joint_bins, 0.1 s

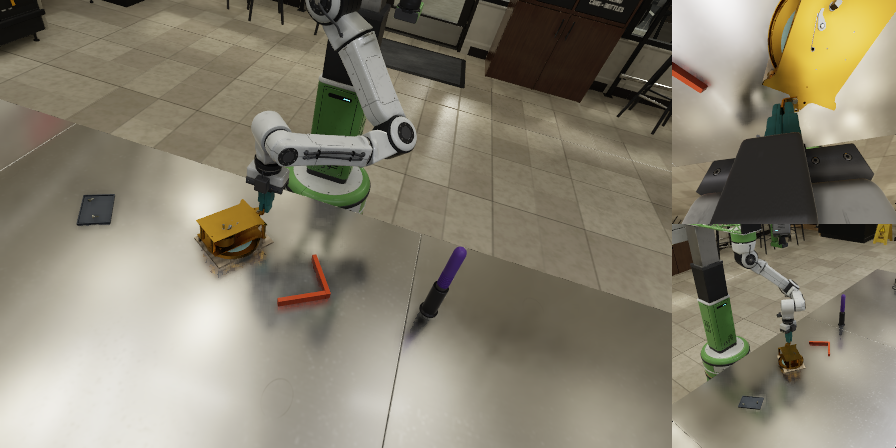R joints -73 48 102 118 -47 -101 -45, 646 -17 106, 0 0 -100, -2 -100 0, 4. Torso joints 507. Base. Camera 1426 272 846, -73 -9 -68, -28 95 17

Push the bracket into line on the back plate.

128 128 129 128 128 129 113 20 128 128 128 128
